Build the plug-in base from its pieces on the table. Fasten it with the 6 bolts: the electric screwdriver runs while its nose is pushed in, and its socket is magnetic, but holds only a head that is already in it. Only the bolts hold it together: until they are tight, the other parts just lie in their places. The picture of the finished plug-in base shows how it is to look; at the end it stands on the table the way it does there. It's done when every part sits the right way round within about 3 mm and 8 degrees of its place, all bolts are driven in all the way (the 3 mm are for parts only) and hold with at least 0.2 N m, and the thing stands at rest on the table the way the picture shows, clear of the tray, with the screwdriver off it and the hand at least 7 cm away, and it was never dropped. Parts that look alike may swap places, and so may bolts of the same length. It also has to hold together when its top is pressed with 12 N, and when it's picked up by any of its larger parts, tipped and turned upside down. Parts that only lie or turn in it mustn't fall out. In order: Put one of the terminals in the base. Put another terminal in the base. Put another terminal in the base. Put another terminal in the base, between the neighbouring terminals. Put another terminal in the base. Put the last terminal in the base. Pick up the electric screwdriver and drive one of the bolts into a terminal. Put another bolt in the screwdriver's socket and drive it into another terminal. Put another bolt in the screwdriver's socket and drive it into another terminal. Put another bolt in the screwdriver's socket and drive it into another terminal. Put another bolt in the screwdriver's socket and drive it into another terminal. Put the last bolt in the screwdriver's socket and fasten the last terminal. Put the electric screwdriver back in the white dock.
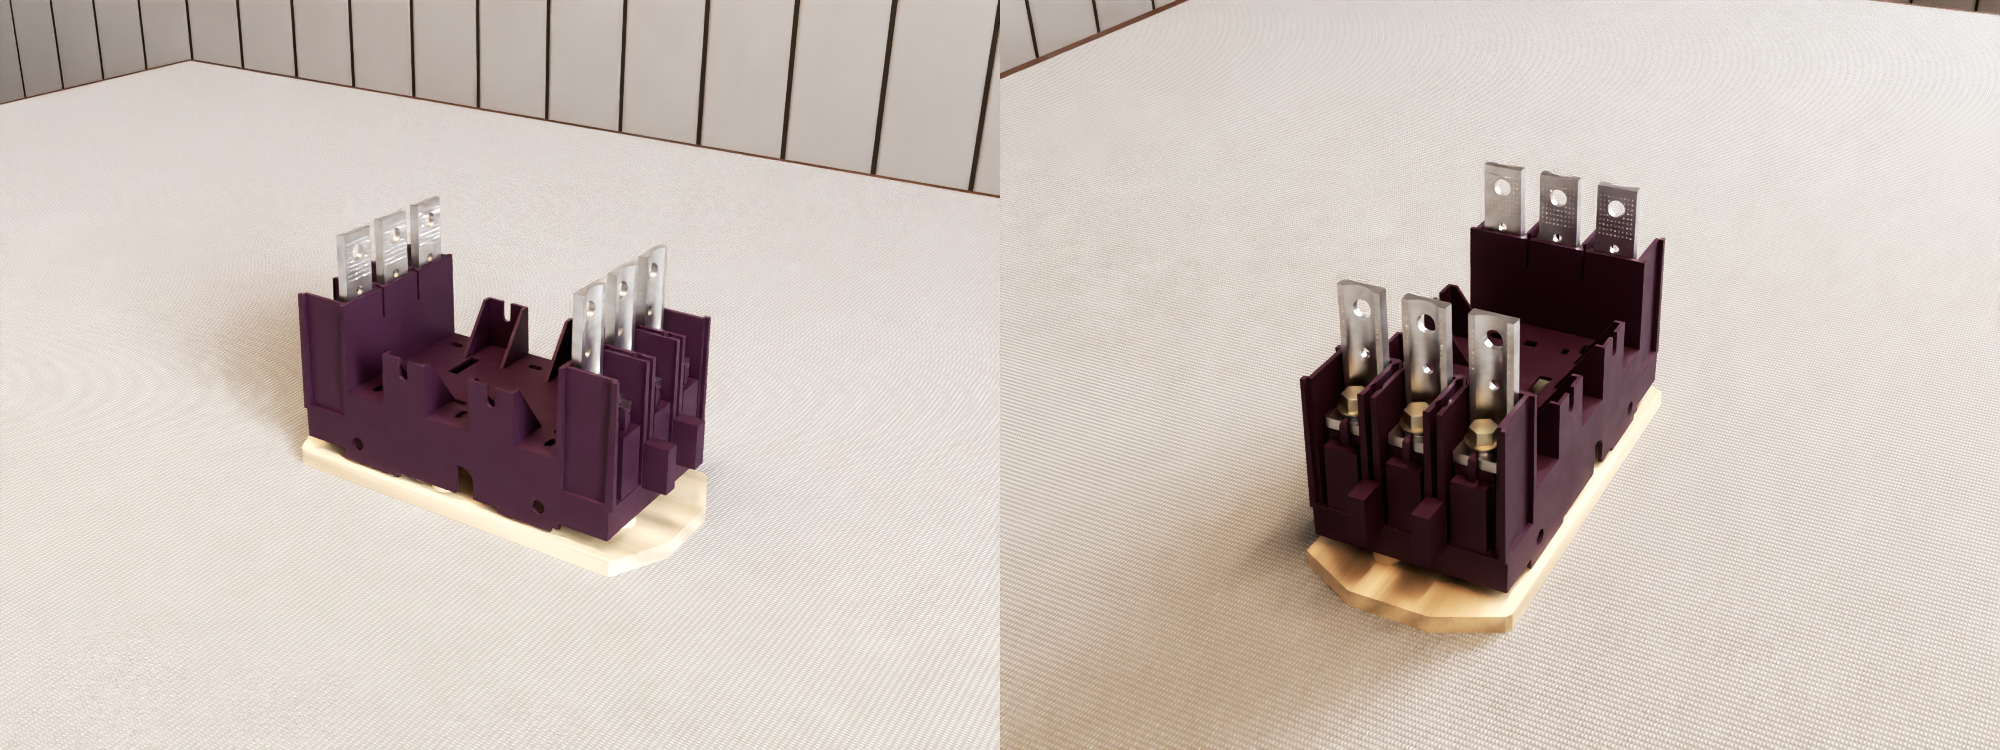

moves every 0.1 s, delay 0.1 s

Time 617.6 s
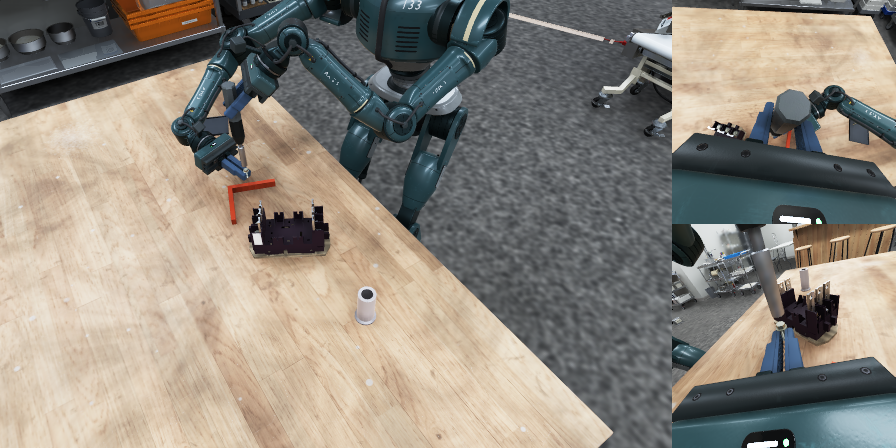C548 R443696465580520443442500418005e429658560 L439647464430569483477500597029e534660472

L501505500
L501505500
L501505501
L501505501
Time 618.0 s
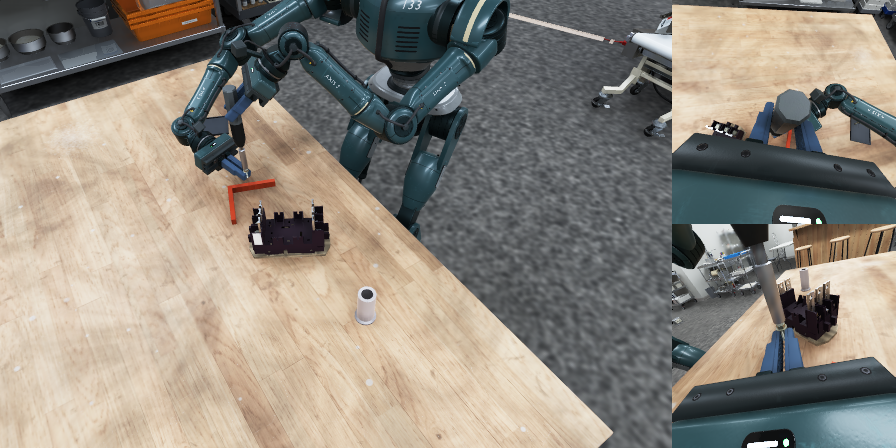C548 R443696465580520443442500418005e429658560 L440650464430569483477500597029e535661472

L500505500
L500505500
L501505500
L501505500
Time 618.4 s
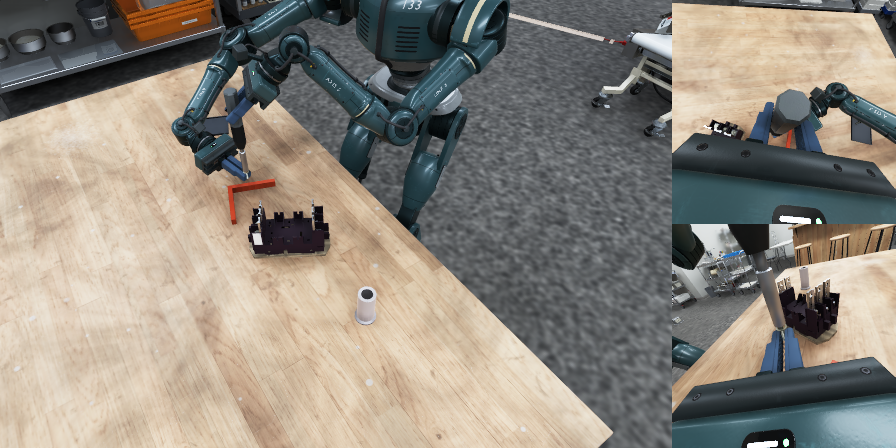C548 R443697465580521443442500419005e429658560 L440651464429569484477500597029e535663472

L501505499
L500505499
hold
L500505500
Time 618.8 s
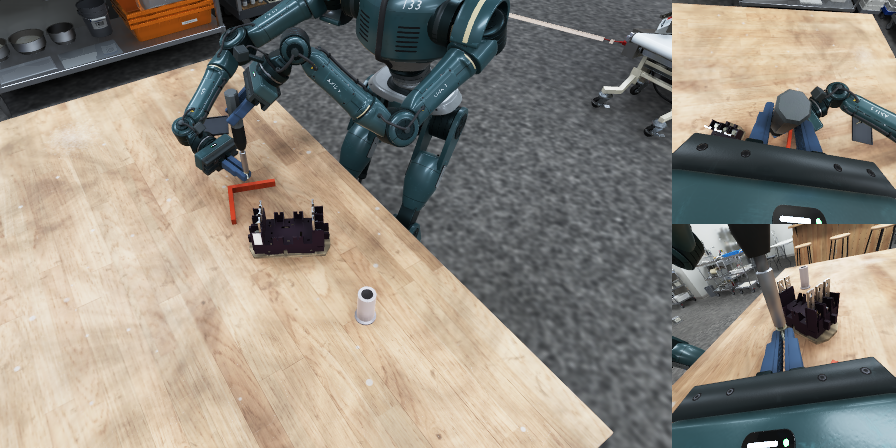C548 R443697465579522443442500419005e429658560 L440652464429569483477500597029e536663472

L500502501
hold
hold
hold
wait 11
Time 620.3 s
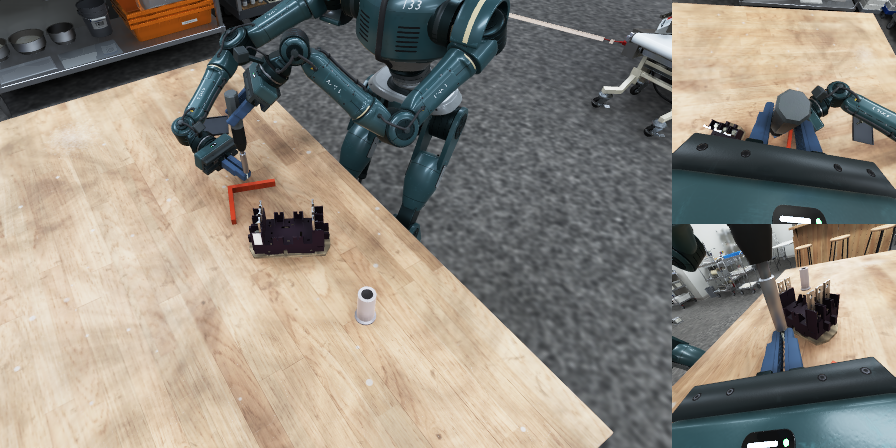C548 R444696465580521443442500418004e429658560 L440653464429569483477500597029e536664472

hold
hold
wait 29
R500499500500500499518
hold
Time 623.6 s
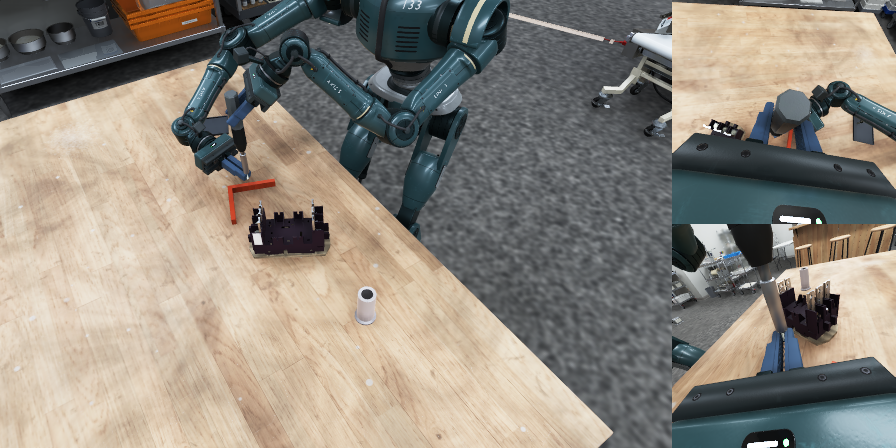C548 R444696465580521443442500418004e429658560 L440653464429569483477500597029e536664473

hold
hold
hold
L500500499
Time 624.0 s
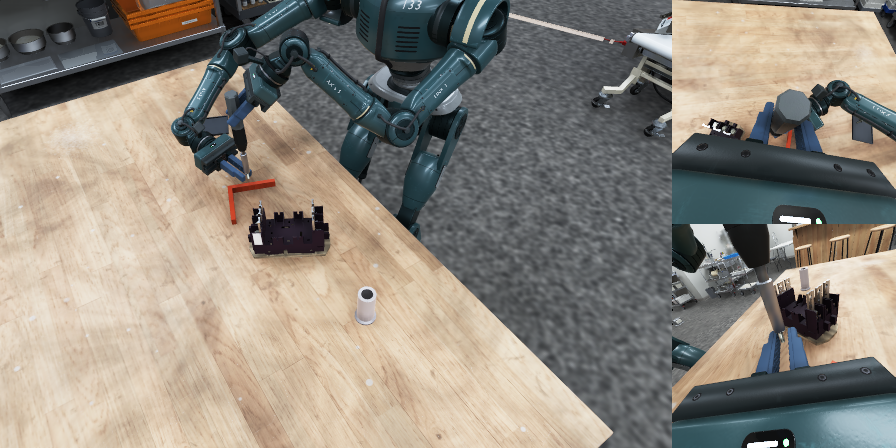C548 R443696464580521443442500419017e429658559 L440653464430570484477499597029e536664473

hold
hold
hold
hold
hold
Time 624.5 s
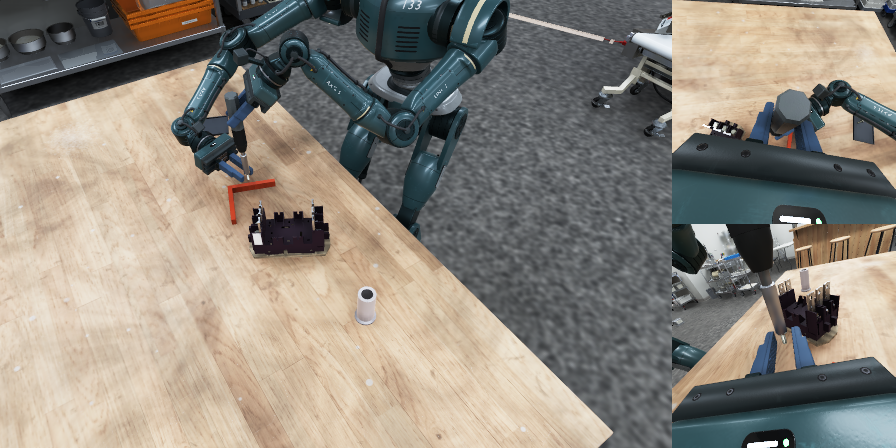C548 R444696465580520443442500418022e429658560 L440654464430569484477500597029e536664473

hold
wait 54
R499500502 L500498500
R496500504 L500496500
R492499508501500502500 L501492500
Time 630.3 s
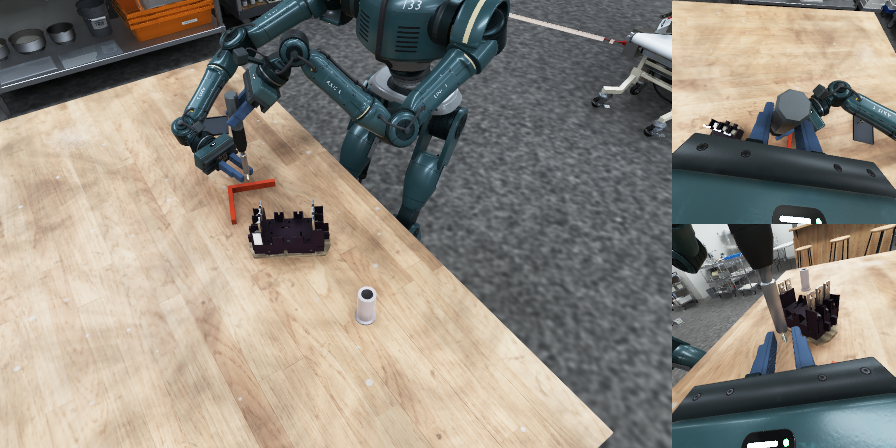C548 R443696465580520443442500418022e429658560 L440653464430569483477500597029e536664473

R488498512502500504490 L502489499
R484499519505500506500 L506487496
R480502528509500510500 L511486491
R476504536513501514500e485474530 L518487485
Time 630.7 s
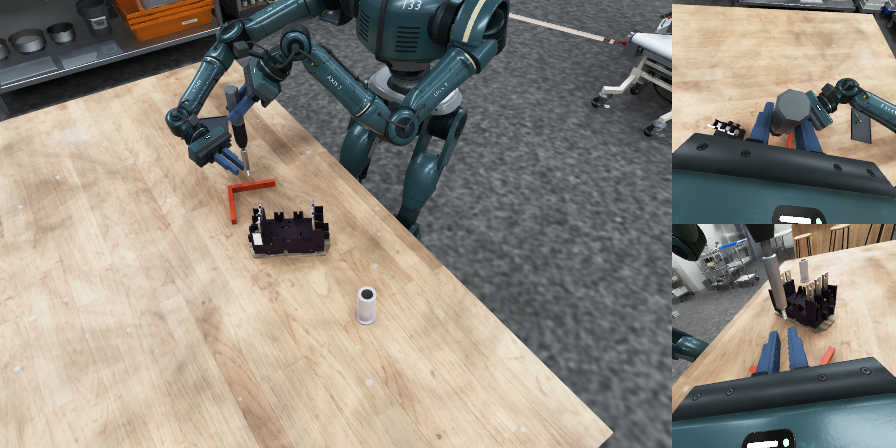C548 R437696472578529445442501419012e427656564 L441649463430569484477500597029e535662472

R475505542515501516500 L524490481
R475506546515501516500 L528493477
R475508548516501516500 L529496475
R474509548515502517500 L529496475
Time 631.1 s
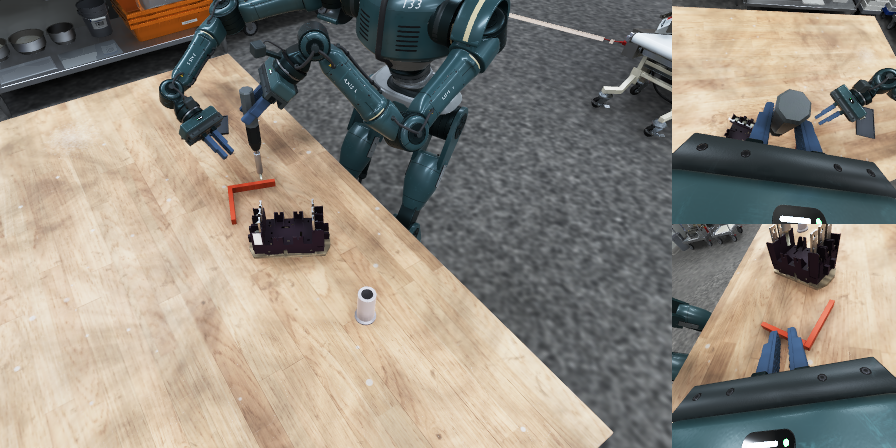C548 R426699490567557453440504420012e421644578 L452645454430569484477500597029e540662467

R473509548515502517500 L529495476
R472510549515502517500e500480527 L530496476
R473510549515502516500 L530497475
R472510549514502517500 L531499474
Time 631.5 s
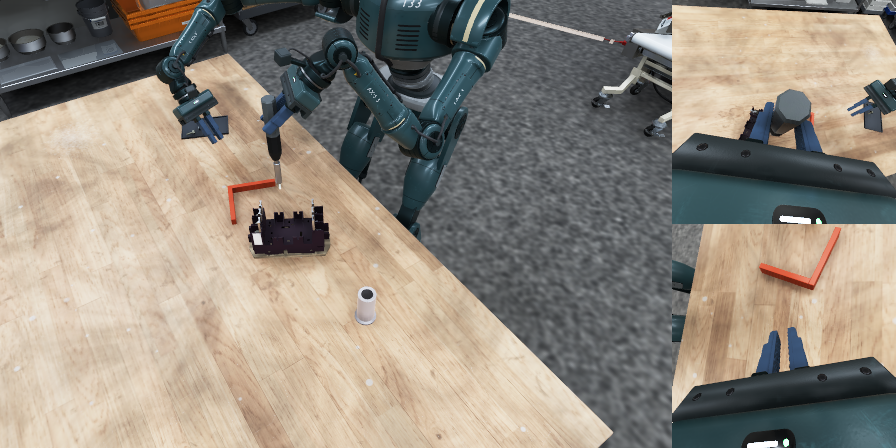C548 R414703511547581466436505423012e420636592 L465644444430569484477500597029e549664461

R471510548514502517500 L532501475
R471511547514502517500 L531504476
R472514546514502517500 L528507477
R474516541513502516500 L524509479
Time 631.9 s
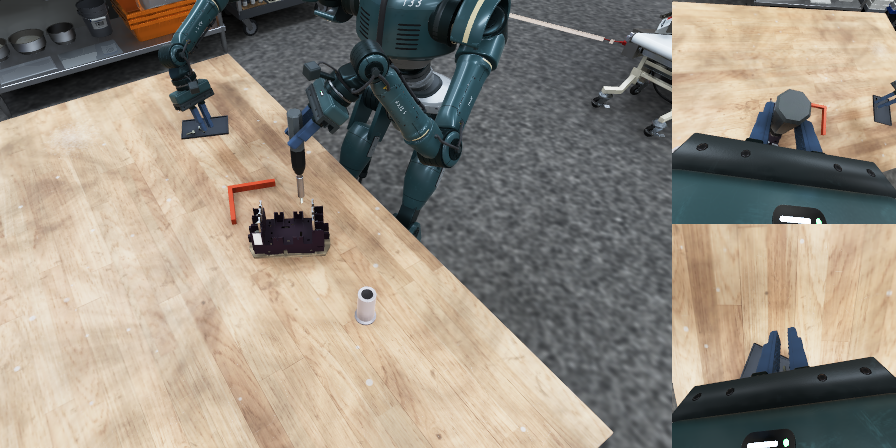C548 R402707531524596483432504427012e422631603 L478645433430569483477500597029e559666457

R477517535512502514500 L519511483
R484516527509502511500 L514511488e512510498
R491514518506502508500e501500504 L508510493
R495509510504501505500 L505510495499500499500
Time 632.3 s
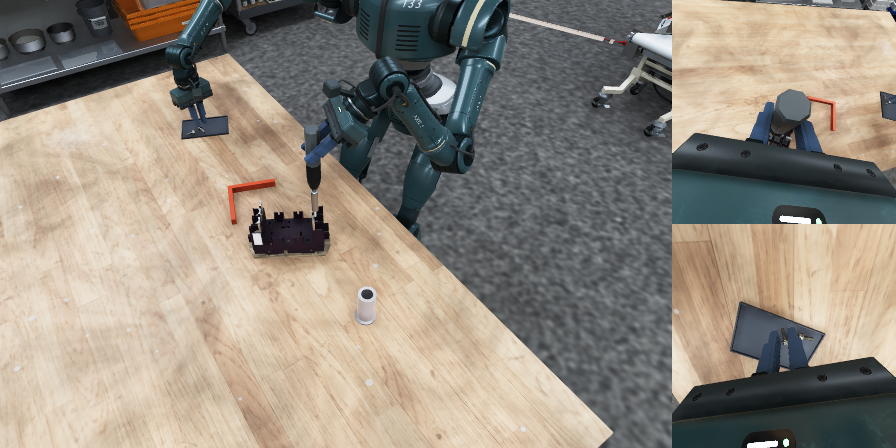C548 R393715545505600497430501429012e423631608 L486649427429569484477499597029e567670455

R498505504502500503500 L502504498
L501502500
R500501501
hold
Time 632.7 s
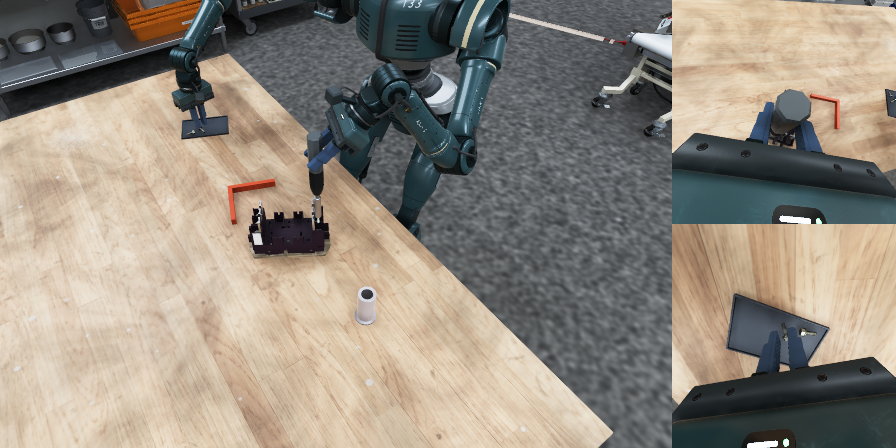C548 R392717547501600500429501429012e423631608 L486652426429569483477501597029e569672456

hold
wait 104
R500501500
R500502500500499500500 L500501501
R500504500500498500500 L500504501
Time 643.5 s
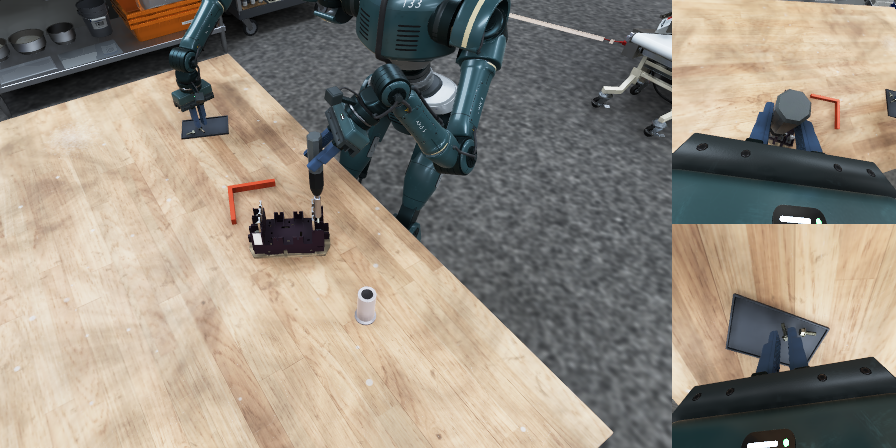C548 R392717547501600500429501429012e423631608 L486652426429569483477501597029e569672456

R500507500500497500500 L500508501
R500509500500497501500 L500511500
R500510500 L500513500
R500509500500499500500 L501514500
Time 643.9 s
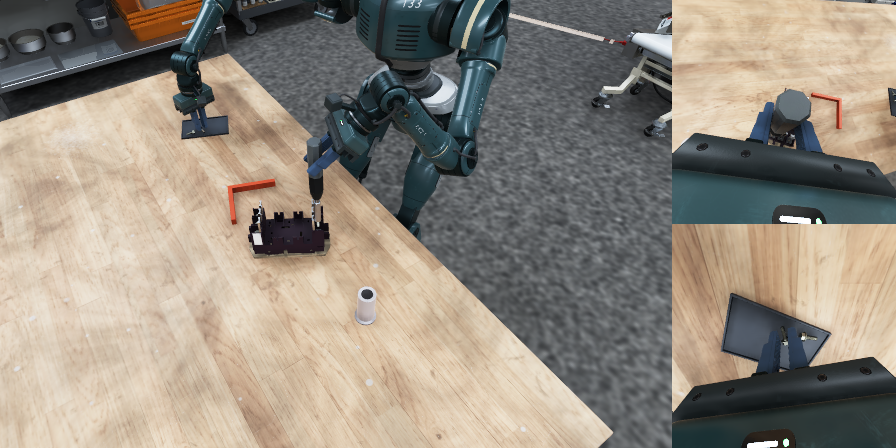C548 R392720547500600500432500427012e423632607 L486656426429569483477501597029e570674457

R500507500 L501512500
R500505500 L501508501
R501504501 L500505501
L500505501
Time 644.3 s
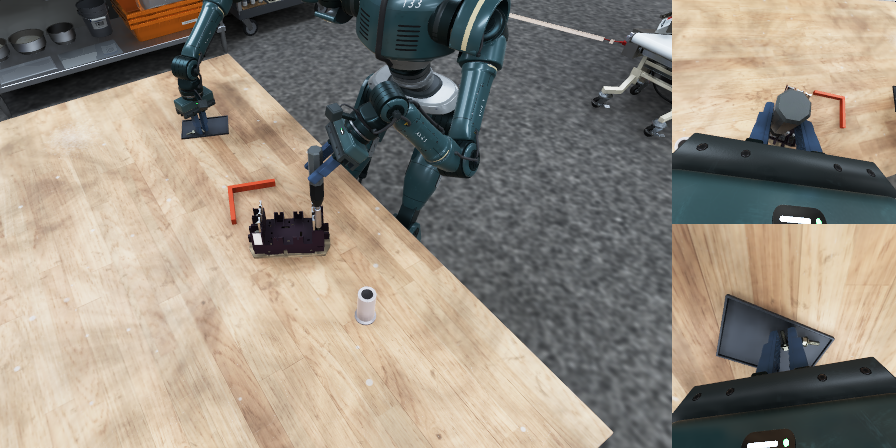C548 R392723547501600500433500426012e422633606 L486660426429569483477501597029e572676459

R500501500 L500506500
hold
hold
R500500499500500500488
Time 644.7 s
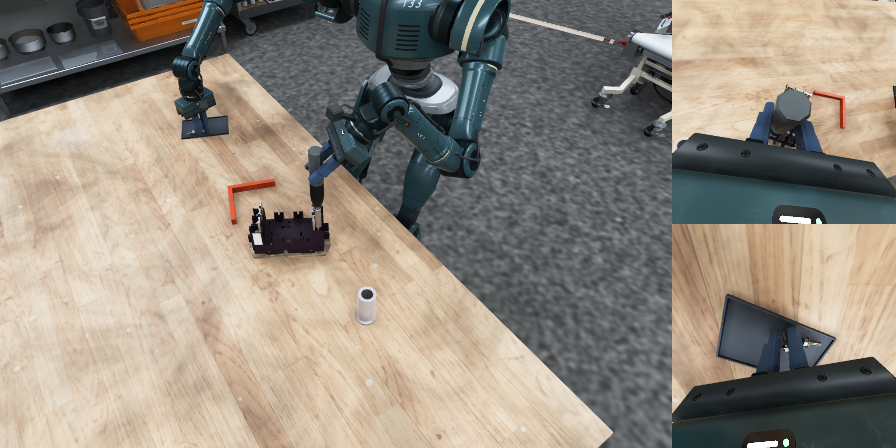C548 R392723547500600500433500426012e422633606 L487661426429568483477501597029e573677459

hold
hold
hold
hold
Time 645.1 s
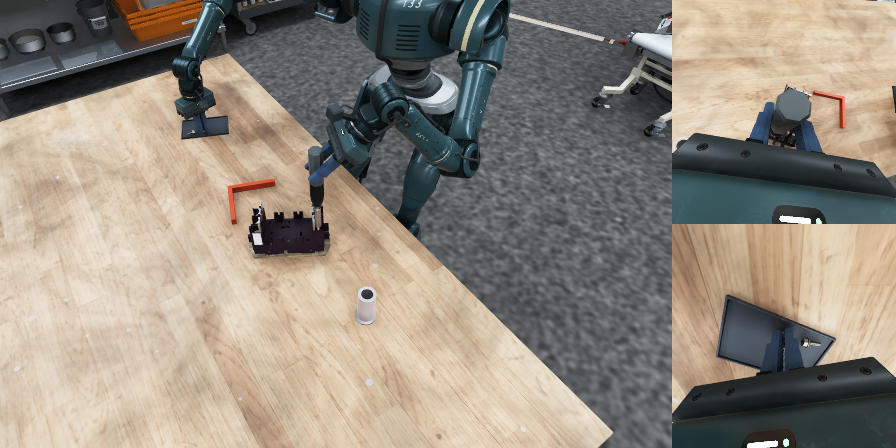C548 R392723547500600500433500426005e422633605 L487661426429568483477501597029e573677459

hold
hold
hold
hold
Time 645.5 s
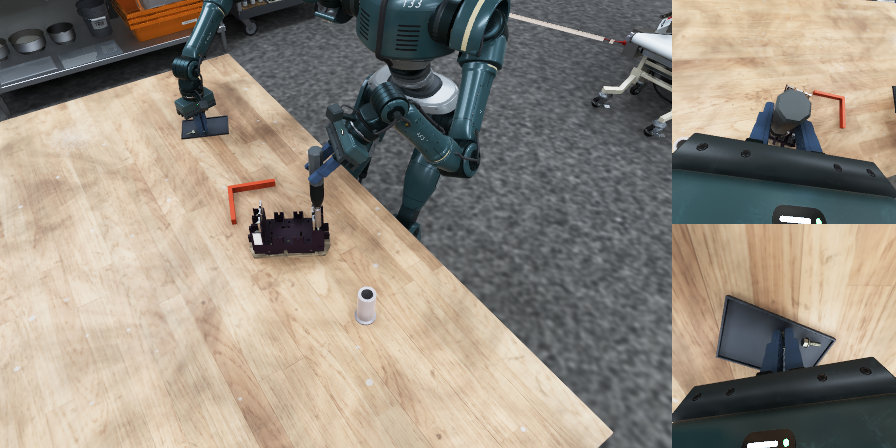C548 R392723547500600500433500426005e422633605 L486661426429568483477501597029e572677459

hold
hold
hold
hold
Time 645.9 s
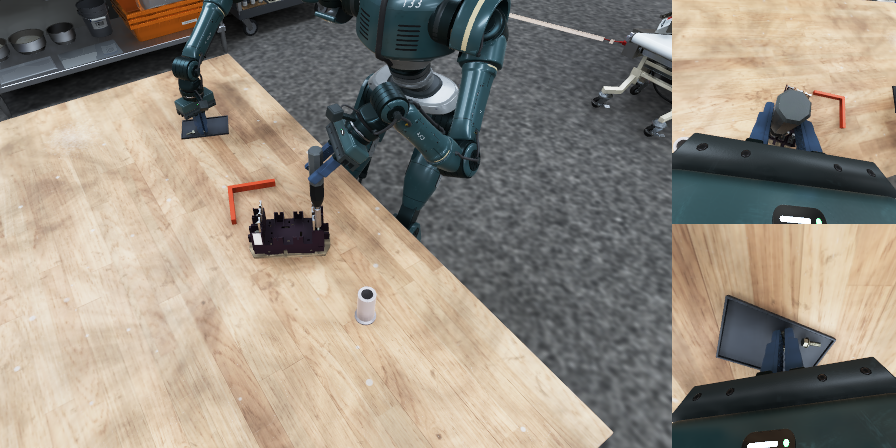C548 R392723547500600500433500426005e422633605 L486661426429568483477501597029e572677459

hold
hold
hold
hold
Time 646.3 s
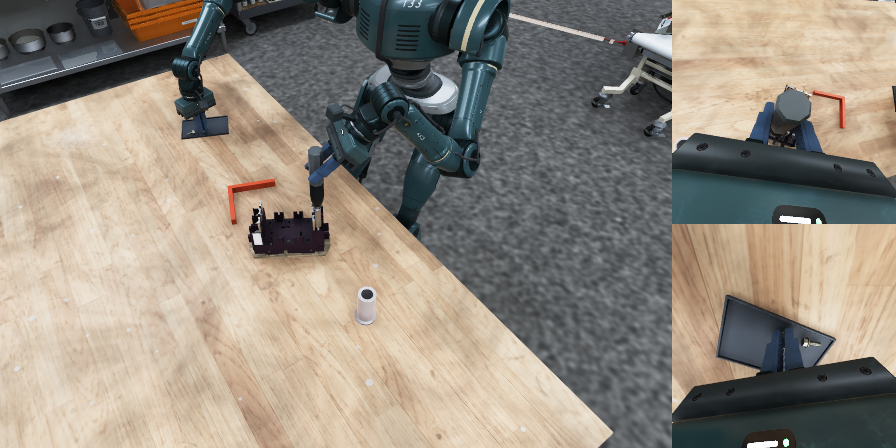C548 R392723547500600500433500426005e422633605 L486661426429568483477501597029e572677459

hold
hold
hold
hold
